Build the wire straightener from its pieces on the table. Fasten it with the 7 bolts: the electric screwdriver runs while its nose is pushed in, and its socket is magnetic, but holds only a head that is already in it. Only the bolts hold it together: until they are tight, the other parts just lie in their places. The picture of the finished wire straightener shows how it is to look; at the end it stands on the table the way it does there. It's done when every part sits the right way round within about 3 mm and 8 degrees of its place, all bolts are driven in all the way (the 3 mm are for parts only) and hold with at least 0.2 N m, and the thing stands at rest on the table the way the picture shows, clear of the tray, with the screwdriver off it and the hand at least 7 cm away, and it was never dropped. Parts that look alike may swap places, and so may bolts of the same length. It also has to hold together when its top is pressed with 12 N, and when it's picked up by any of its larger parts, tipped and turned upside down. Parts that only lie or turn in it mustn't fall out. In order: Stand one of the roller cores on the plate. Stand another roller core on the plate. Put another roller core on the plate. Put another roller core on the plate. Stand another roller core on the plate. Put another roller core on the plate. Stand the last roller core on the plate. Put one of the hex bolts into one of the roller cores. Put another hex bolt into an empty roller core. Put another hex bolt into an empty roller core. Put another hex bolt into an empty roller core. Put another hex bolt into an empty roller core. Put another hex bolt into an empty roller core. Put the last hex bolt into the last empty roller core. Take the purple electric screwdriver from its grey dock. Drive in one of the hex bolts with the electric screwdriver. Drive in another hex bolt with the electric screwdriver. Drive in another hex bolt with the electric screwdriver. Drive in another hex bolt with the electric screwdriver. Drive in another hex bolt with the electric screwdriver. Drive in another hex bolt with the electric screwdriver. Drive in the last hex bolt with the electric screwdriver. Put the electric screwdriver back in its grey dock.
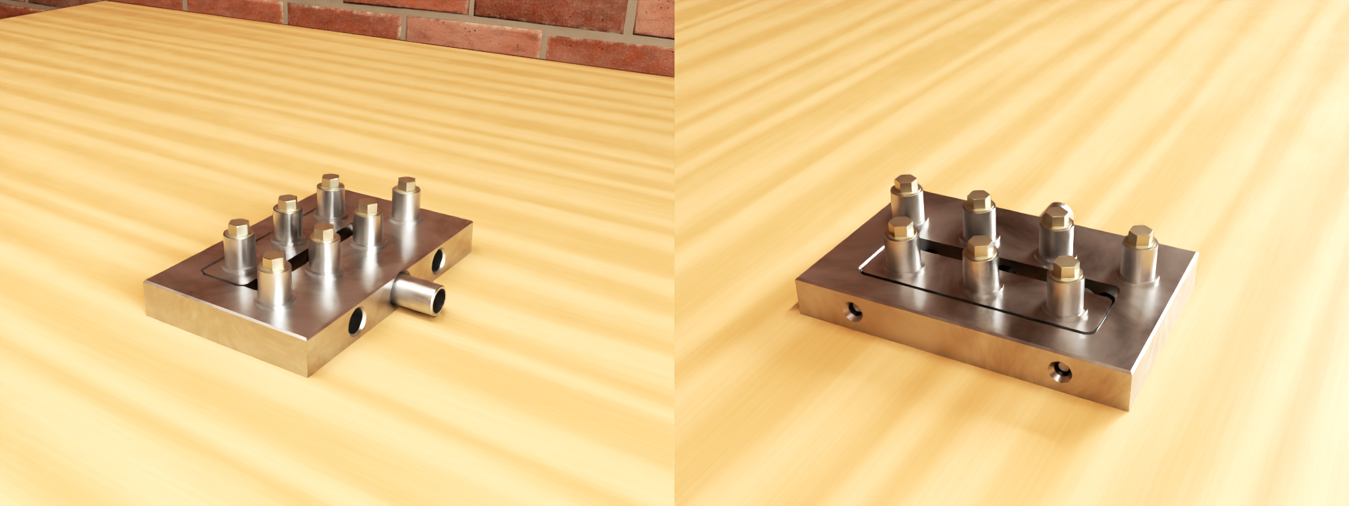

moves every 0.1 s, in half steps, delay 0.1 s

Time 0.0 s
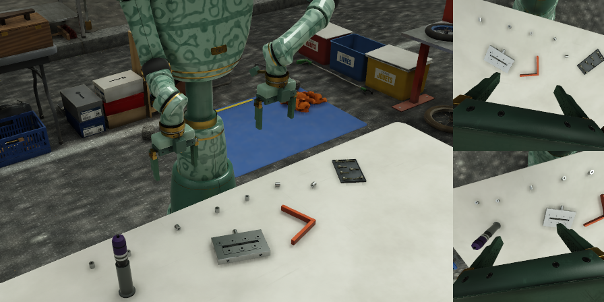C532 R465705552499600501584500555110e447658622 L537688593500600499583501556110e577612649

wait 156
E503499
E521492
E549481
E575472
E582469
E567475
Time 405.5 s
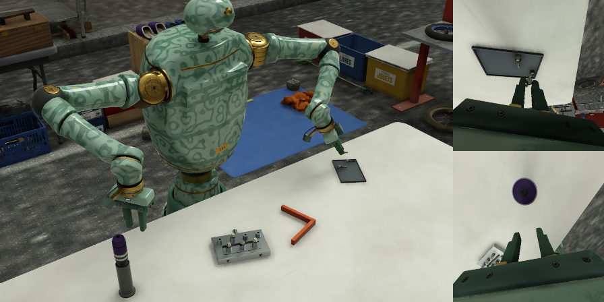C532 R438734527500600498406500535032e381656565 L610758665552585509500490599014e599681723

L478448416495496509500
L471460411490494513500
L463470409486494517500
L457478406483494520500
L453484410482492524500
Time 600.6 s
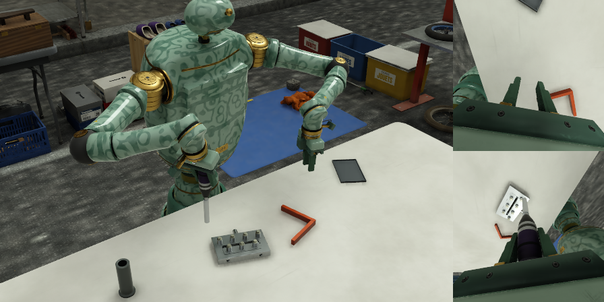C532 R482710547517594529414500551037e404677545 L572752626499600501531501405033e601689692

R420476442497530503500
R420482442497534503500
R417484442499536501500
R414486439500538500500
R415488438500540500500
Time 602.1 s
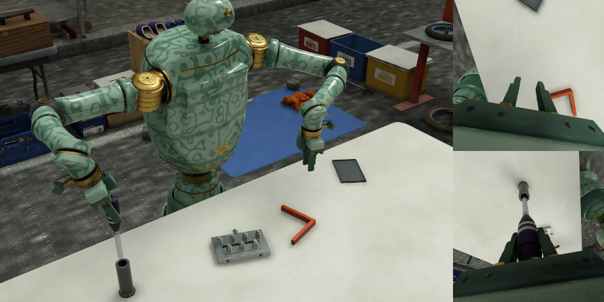C532 R430711511532594511468500595037e377667567 L572752626499600501531501405033e601689692

hold
R500496500
hold
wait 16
R500504503
R501516501
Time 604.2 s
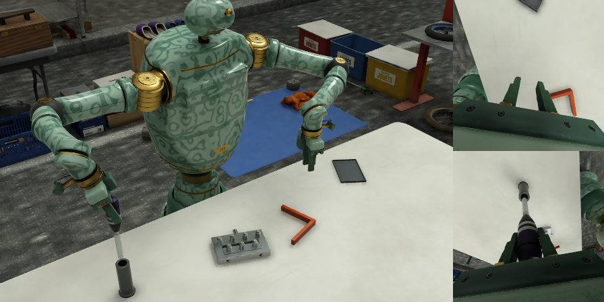C532 R430711511532594511468500595037e376667567 L572752626499600501531501405033e601689692

R503534500
R501554501
R500572503
R499586501
R497582500
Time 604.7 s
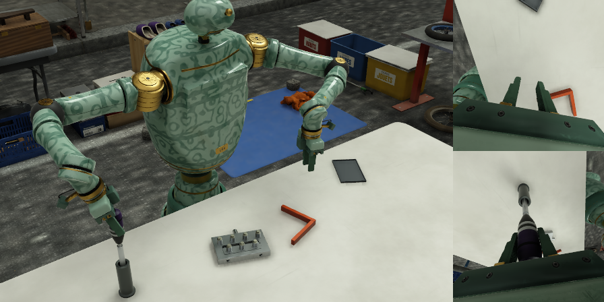C532 R431729511532594511468500595037e377668567 L572752626499600501531501405033e601689692

R499568499
R500546500
R501522501
hold
R499498501
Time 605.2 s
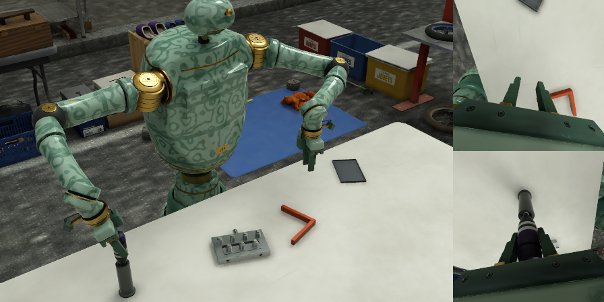C532 R431740510532594511468500595037e378669565 L572752626499600501531501405033e601689692

hold
R500498500
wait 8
R499498501
R497502503
R497504503
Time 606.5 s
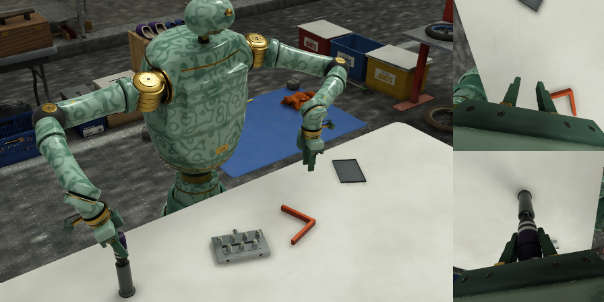C532 R431741510532594511468500595037e378669565 L572752626499600501531501405033e601689691

R497506500
R499508499
R500508500
hold
hold
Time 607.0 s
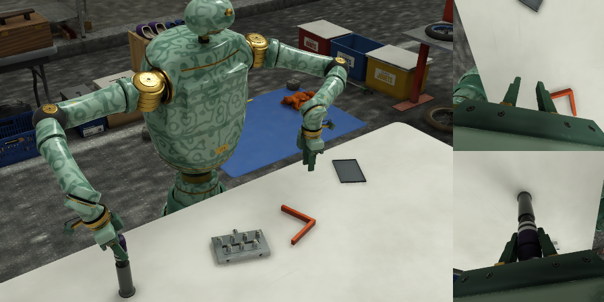C532 R431743510532594511468499595037e379670564 L572752626499600501531501405033e601689692

hold
hold
R499500499499500501525
hold
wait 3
R499496501
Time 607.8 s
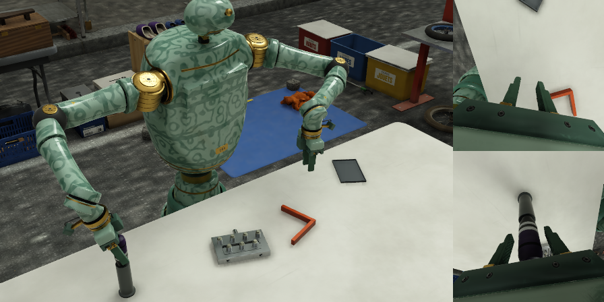C532 R431743510532594511468500595062e379670564 L572752626499600501531501405033e601689691

R497492500
R491480497
R484466496
R480448495
R477434495
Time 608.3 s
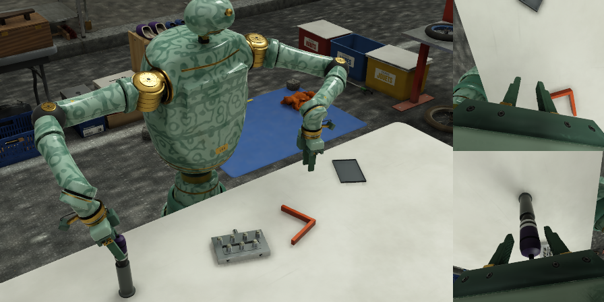C532 R428735509532594511468500595062e377668566 L572752626499600501531501405033e601689691

R479430493e493498510
R481432493
R486442495
R489454497
R493470499
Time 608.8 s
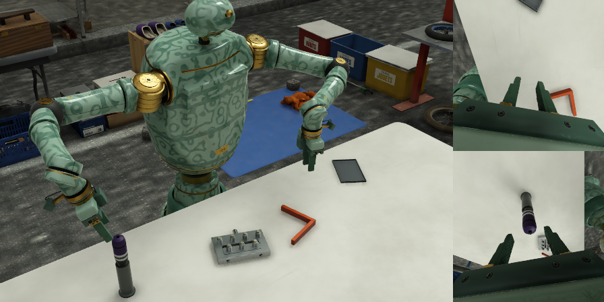C532 R423719508531594511468500595062e376667568 L572752626499600501531501405033e601690691

R496484499
R500494500
hold
hold
hold
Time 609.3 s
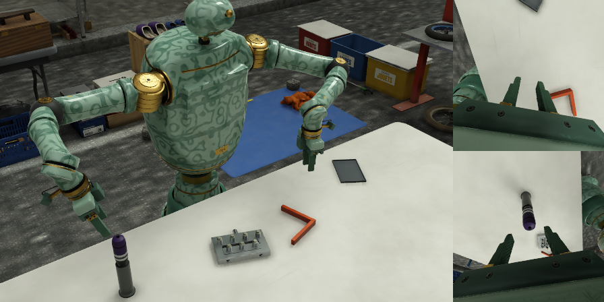C532 R422717507532594511468500595062e376667568 L572752626499600501531501405033e601690691

hold
hold
hold
hold
hold
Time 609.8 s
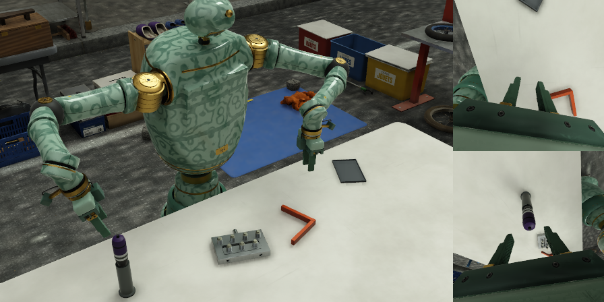C532 R423717507531594511468500595062e376667568 L572752626499600501531501405033e601690691

done
